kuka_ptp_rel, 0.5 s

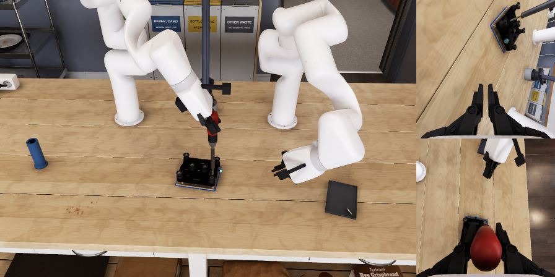R joints -6 2 41 114 30 50 109, 466 44 283, 1 50 -86, 100 -1 1, 34. L joints 21 28 -33 110 44 88 -82, 482 264 106, -38 -61 -70, -60 -41 69, 8. Camera 1351 71 936, -78 -4 -63, -4 100 -1

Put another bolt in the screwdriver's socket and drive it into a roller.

R: PTP_REL {A1 0.14, A2 0.35, A3 -0.06, A4 1.23, A5 0.35, A6 -1.37, A7 -0.82}
R: GRIP(0.0)
L: PTP_REL {A1 9.41, A2 -9.43, A3 -10.24, A4 10.60, A5 -5.75, A6 -12.15, A7 46.63}
L: GRIP(9.0)
